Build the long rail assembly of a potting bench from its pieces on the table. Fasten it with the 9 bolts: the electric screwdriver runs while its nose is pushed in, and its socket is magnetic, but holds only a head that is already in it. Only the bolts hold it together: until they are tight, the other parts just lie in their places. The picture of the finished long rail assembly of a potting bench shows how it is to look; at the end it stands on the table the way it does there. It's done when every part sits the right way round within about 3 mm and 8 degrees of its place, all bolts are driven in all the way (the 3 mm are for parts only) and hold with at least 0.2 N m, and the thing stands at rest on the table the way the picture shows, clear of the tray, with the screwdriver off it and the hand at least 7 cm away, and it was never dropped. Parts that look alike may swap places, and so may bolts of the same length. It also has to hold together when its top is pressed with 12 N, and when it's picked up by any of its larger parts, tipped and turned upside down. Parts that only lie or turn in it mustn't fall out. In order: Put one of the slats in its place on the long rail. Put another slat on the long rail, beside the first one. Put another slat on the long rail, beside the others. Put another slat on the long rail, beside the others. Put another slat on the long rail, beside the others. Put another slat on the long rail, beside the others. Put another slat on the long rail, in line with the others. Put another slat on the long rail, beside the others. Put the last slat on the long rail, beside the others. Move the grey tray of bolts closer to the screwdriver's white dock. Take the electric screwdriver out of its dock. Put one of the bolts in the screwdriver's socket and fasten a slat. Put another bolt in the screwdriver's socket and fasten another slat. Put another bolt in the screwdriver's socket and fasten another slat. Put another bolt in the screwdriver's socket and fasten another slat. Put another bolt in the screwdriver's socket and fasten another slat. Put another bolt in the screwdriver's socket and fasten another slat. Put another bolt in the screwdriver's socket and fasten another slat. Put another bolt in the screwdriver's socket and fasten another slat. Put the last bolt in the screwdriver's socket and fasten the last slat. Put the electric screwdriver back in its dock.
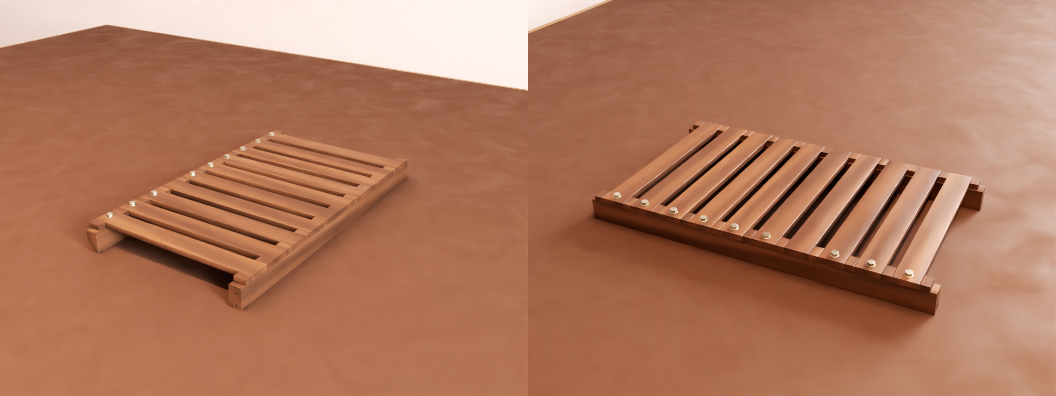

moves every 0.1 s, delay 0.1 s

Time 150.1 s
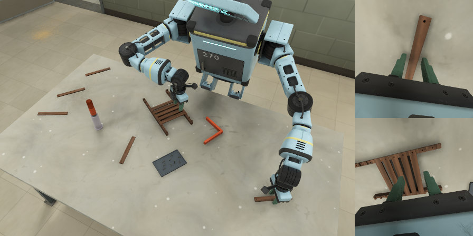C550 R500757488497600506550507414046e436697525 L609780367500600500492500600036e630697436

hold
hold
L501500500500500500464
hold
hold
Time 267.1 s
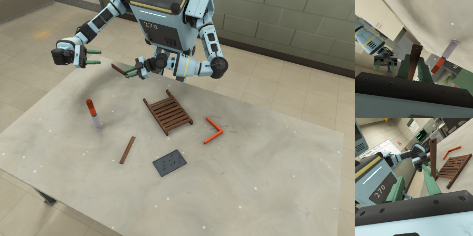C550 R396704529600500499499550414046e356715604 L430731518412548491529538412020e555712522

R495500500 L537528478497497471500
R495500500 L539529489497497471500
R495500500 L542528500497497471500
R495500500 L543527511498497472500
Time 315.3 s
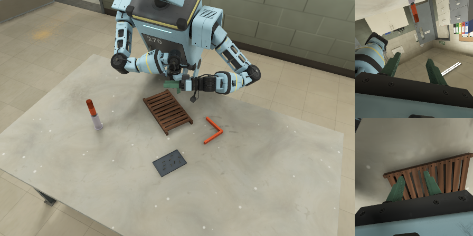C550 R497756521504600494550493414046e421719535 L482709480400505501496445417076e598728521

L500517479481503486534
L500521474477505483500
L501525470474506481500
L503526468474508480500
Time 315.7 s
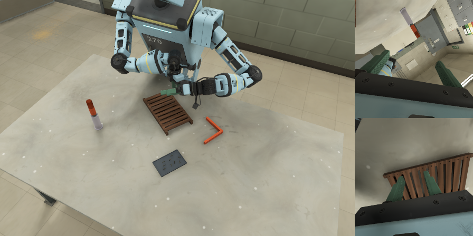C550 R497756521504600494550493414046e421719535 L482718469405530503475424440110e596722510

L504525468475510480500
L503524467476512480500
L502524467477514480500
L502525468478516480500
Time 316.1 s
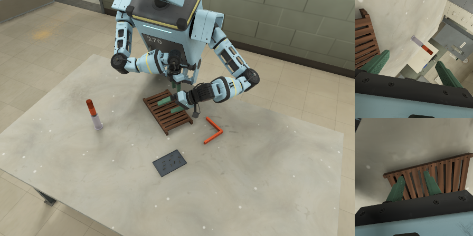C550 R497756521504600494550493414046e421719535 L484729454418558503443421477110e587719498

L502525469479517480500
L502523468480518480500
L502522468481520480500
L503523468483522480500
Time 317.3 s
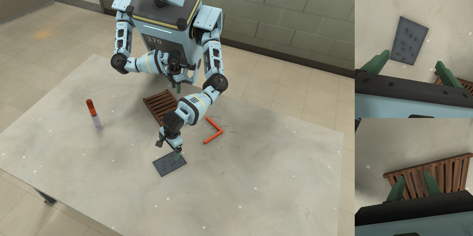C550 R497756521504600494550493414046e421719535 L489757415494600501442496581110e540704475

L501507491498508494500
L501504496499504497500
hold
hold
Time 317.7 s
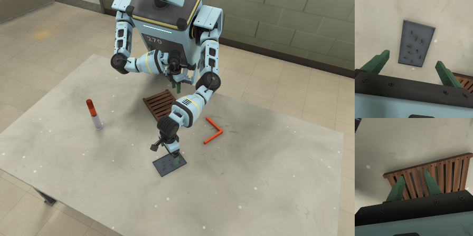C550 R497756521504600494550493414046e421719535 L490759412500600500448500585110e535702474

hold
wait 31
L500503500
L499507500
L499513500
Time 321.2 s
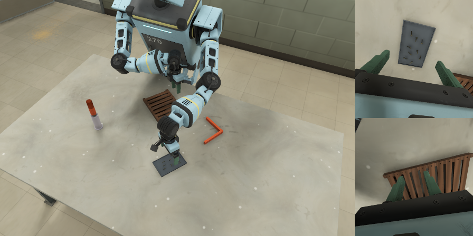C550 R497756521504600494550493414046e421719535 L489760412500600500448500585110e535703474

L499517500499499500500
L500521501
L500522501
L500522501
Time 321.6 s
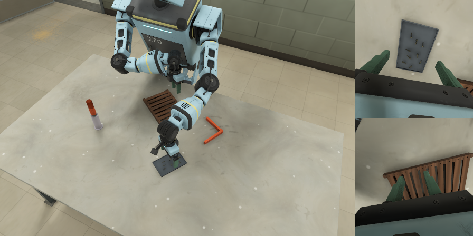C550 R497756521504600494550493414046e421719535 L489767413500600500447500585110e534705475

L499520500
L500518500500499500500
L500515500
L500512500
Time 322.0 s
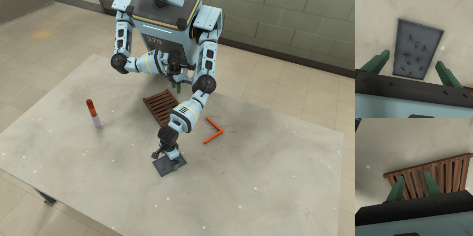C550 R497756521504600494550493414046e421719535 L489777413500600500447500585110e530709477

L500509500
L500506500
L499503500
L500502500
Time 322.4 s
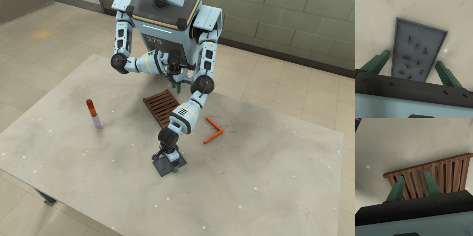C550 R497756521504600494550493414046e421719535 L489779413500600500447500584110e529710477

hold
hold
L500499500500500500460
L500499500500500500460
L500500500500500500460
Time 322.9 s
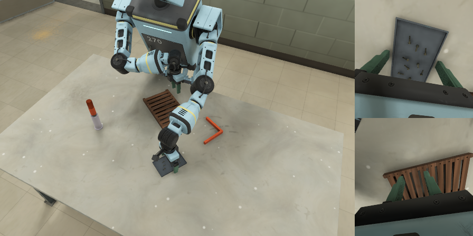C550 R497756521504600494550493414046e421719535 L489780413500600500447500585102e529710477

L500500500500500500490
L500500500500500500490
L500500500500500500490
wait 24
R498500501 L500498500
R494500502e493496498 L500495500
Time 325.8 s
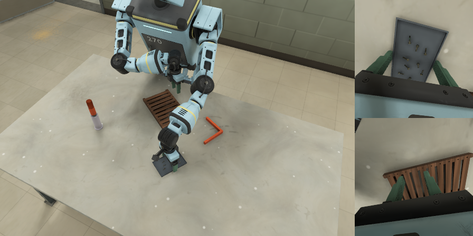C550 R496756521504600494550493414046e420719535 L489780413500600500447500585096e529710477

R489500503e486491497 L499489500
R483501503e481491498 L498482500
R478501506 L496478502500501501500
R471501508 L496476506500502500500
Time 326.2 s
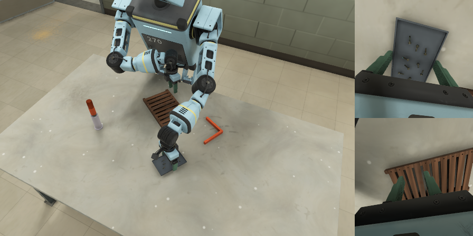C550 R489756522504600494550493414046e412717535 L489775413500600500447500585096e531708476

R465500509 L493476509500502500500
R460500509 L489478513500503500500
R458500510e459498514 L485483518500505500500
R458500510 L481487523500506500500
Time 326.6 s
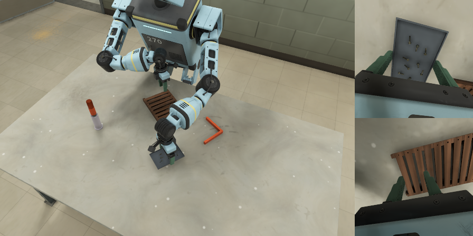C550 R473756526504600494550493414046e396718540 L484766419500600500451500587096e536707476

R458500510 L479493527500506500500
R459500511 L477497530500507500500
R460500511 L476498530500508500500e496510504
R459501510 L475497530501508500500
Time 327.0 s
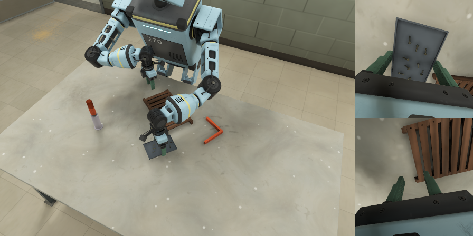C550 R455756530504600494550493414046e379717550 L474765431500600499461501592096e536711477

R458501509e462490529 L476496529501507500500
R458500510 L477495529500507500500
R458499510 L478495530500508500500
R459499511 L478496529500508500500
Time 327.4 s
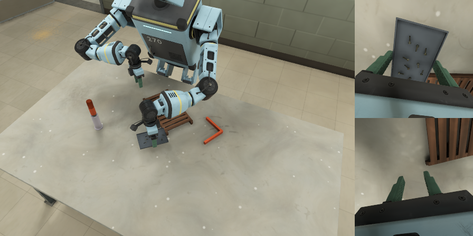C550 R436756534504600495550493414046e363712564 L464765443501600500472500596096e533713478

R459499511 L477497529500507501500
R459500511 L476498530500507500500
R459501511 L476498531500508500500
R458501511 L476498530500508500500
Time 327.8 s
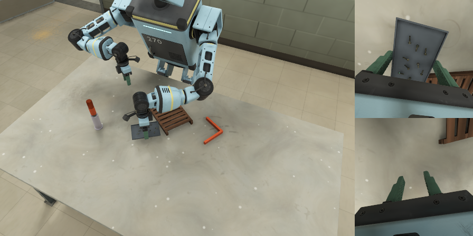C550 R418756539504600495550493414046e351707583 L454765456500600499483501599096e527715480

R461500510 L477498529501507500500
R465499509 L476497529500507500500
R471499508 L476496530500508500500
R476499506 L476496530500508500500
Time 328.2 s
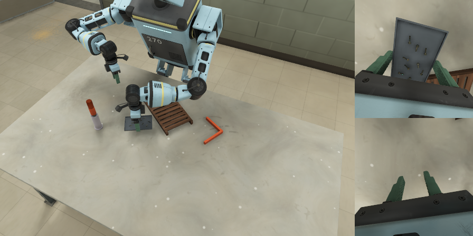C550 R404756542504600495550494414046e346702596 L445765467500600500493500600096e521716481

R483499504 L476497530500507501500
R489500503 L476497530500507501500
R494500501 L476497530500508500500
R497500500 L477497529500508500500
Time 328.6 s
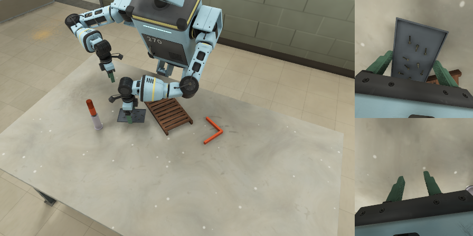C550 R397756544504600495550494414046e344699605 L433765482500600500506500600096e510717486

L478497529500507500500
L477496529500507500500
L477497527500507500500
L480500523500506500500
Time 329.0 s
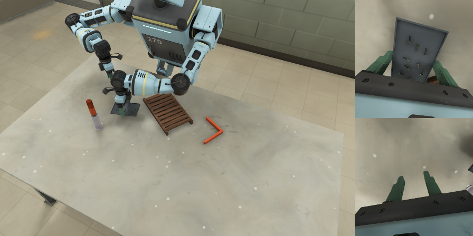C550 R397756544504600495550494414046e344699605 L423765494500600500517500599096e499716491

L485502519500505500500
L488504515500504500500
L492507510500503500500
L495509506
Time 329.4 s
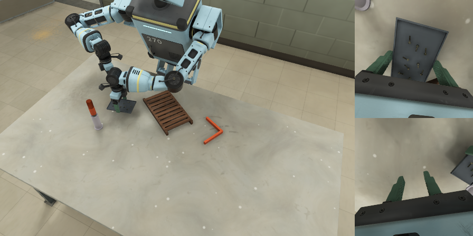C550 R397756544504600495550494414046e344699605 L417768501500600500523500597096e494716495

L497511503500501501500
L499512501e500509506
L500512500
L501511500
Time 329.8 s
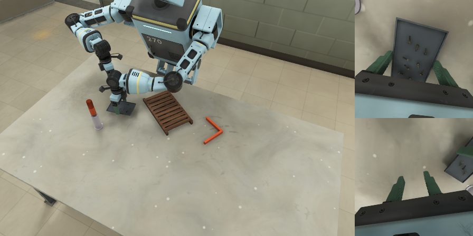C550 R397756544504600495550494414046e344699605 L416774501500600500524500597096e494720497

L501508500
L500506500
L500504500
L500503500
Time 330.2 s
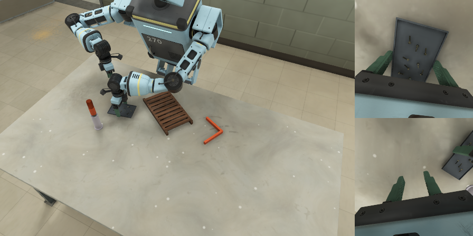C550 R397756544504600495550494414046e344699605 L416779501500600500524500597096e494721498

L500501500
L500499500
L500498500
L500499501
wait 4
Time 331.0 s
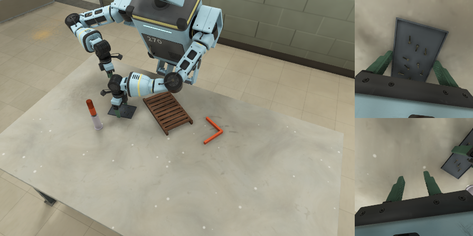C550 R397756544504600495550494414046e344699605 L416780501500600500524501597096e494722498

hold
L500502500500500500514
hold
L500501500
hold
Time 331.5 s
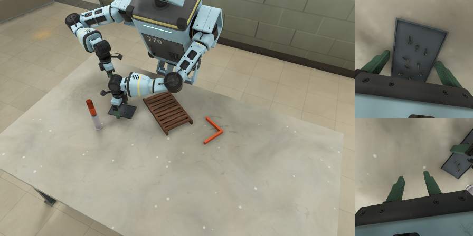C550 R397756544504600495550494414046e344699605 L416780501499600500524500597110e494722498

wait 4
L500500500
L500497500
L500493500
L500488500
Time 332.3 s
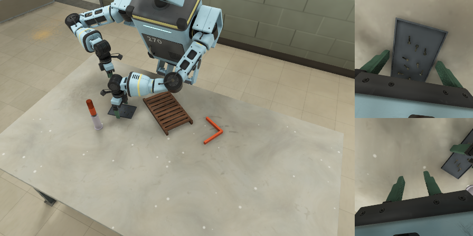C550 R397756544504600495550494414046e344699605 L416779501500600500524500597110e494721498

L500483500
L500481500
L500481500
L501486500
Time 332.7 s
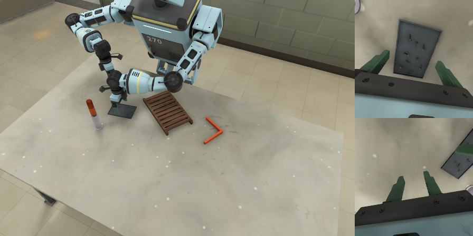C550 R397756544504600495550494414046e344699605 L416771502499600500524501597110e494718496

L500491500
L500496500
hold
hold
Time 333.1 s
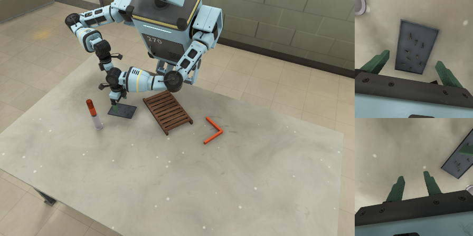C550 R397756544504600495550494414046e344699605 L416768501500600500524501597110e493717496

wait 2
B500499500
B500494500
B500488500
B500482500
B500476500
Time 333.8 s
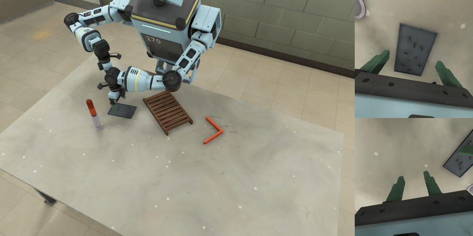C550 R393756546504600495550494414046e340699607 L412768503499600500524501597110e489717498

B500471500
B500468500
B500467501
B500466501
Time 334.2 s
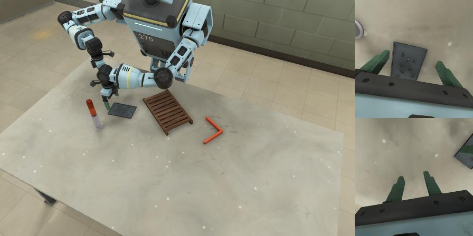C550 R381756552504600495550494414046e328699612 L400768509500600500524501597110e477717503

B500467500
B499469500
B499472500
B500476500
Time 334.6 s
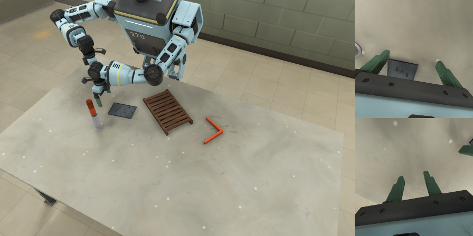C550 R370756557504600495550494414046e318699617 L389769515500600500524501597110e468717508

B500482500
B500488500
hold
R501499500
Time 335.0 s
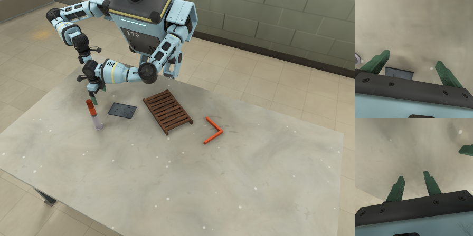C550 R363756560504600495550493414046e310699621 L382768518500600499524501597110e460717512

hold
hold
hold
hold
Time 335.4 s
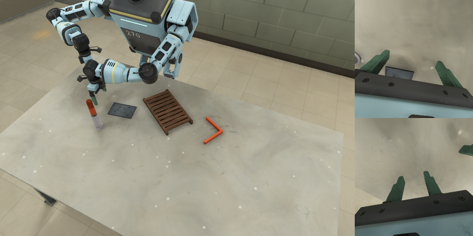C550 R363756560504600495550494414046e311699621 L383768518500600500524501597110e460717512

hold
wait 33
L501498500500501500460
L503494499500505500500
L506487498500510500500
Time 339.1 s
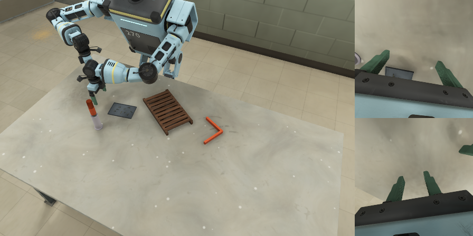C550 R363756560504600495550494414046e310699621 L383768518500600500524501597106e460717512

L512478496500516500500
L517470494500523500500
L521464491500529500500
L520461487500532499500e516471477
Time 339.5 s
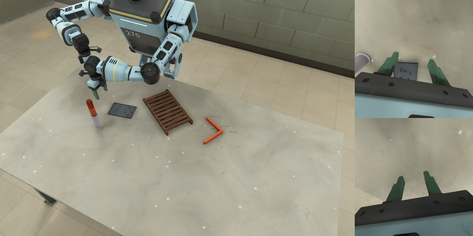C550 R363756560504600495550494414046e310699621 L388759516499600499546501589070e464713506

L515463480500533499500
L508467473500534499500
L500470466500534499500
L494473461500533499500
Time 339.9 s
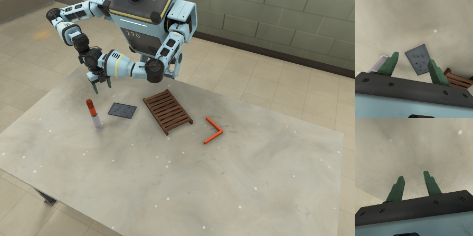C550 R363756560504600495550494414046e310699621 L395742506500600499587501550070e470698497

L491475458501533500500
L490475456500534500500
L490475456500534500500
L490477458500533500500
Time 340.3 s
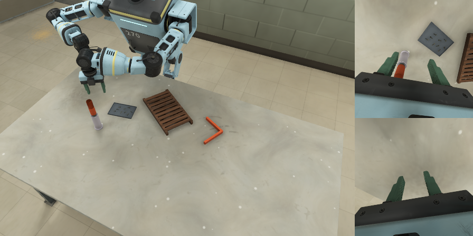C550 R363756560504600495550494414046e310699621 L391730487500600500600500502070e465686498

L491479462499529500500
L492482468499524500500
L495488478499517500500
L497494487499511500500
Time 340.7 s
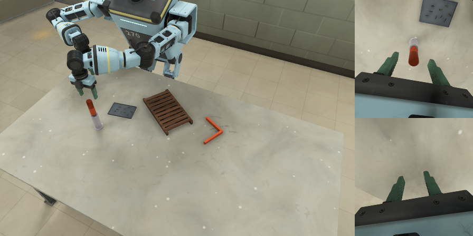C550 R363756560504600495550494414046e310699621 L388722472500600500593500463070e456677503

L499498494
hold
hold
L500501500
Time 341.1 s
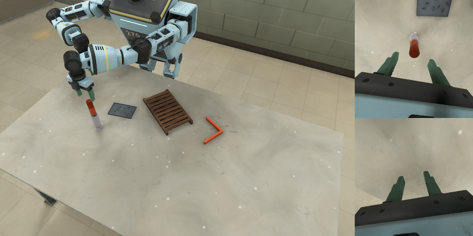C550 R363756560504600495550494414046e310699621 L387721469500600500590500457070e455677504

hold
hold
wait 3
L500500500500500500480
L500502500
